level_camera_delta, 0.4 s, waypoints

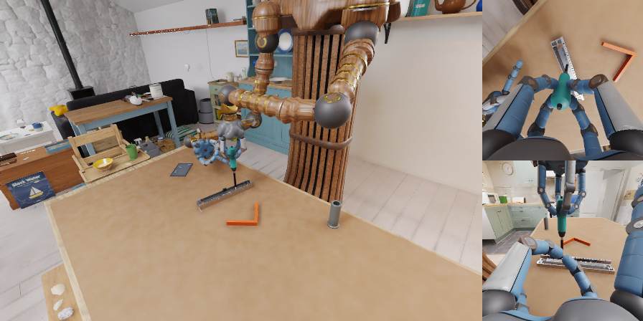R -173 578 1093, 63 0 -77, -55 71 -45, 4, tips 0 -12 163, 146 0 158, 0 12 163, -146 0 158. L -77 510 981, -4 99 10, 82 9 -56, 29, tips 0 23 177, 25 0 179, 2 -25 179, -24 -1 175. Base. Camera 737, -4 49 87, 100 7 0

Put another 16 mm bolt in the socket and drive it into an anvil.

R500500500500500500501t500500500i500500500m500500500r500500500 L499497499500500500485t504469479i455501467m500543469r535503476 B500500500
